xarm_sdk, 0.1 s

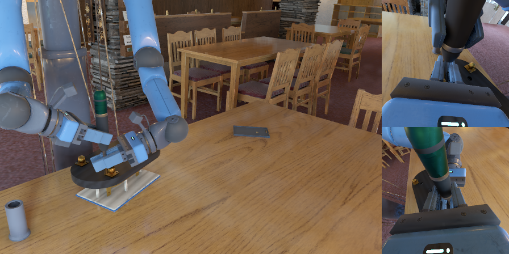R 527 -110 215, -4 88 -47, 100 3 -2, 30. L 521 -126 138, -20 -93 -30, -98 20 2, 14. Base. Camera 1291 -403 573, -74 55 -38, 58 81 3
right.set_servo_cartesian([526.7, -109.5, 215.1, -177.3, -61.8, 89.5])
right.set_gripper_position(271)
left.set_servo_cartesian([520.9, -126.3, 138.4, 176.3, -72.6, -98.2])
left.set_gripper_position(125)
base.move(0.0, 0.0, 0.0)

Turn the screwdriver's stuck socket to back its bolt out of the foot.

right.set_servo_cartesian([526.4, -109.6, 214.9, -177.5, -61.7, 89.7])
right.set_gripper_position(260)
left.set_servo_cartesian([520.9, -126.3, 138.8, 178.3, -72.6, -100.1])
left.set_gripper_position(38)
base.move(0.1, 0.0, 0.0)
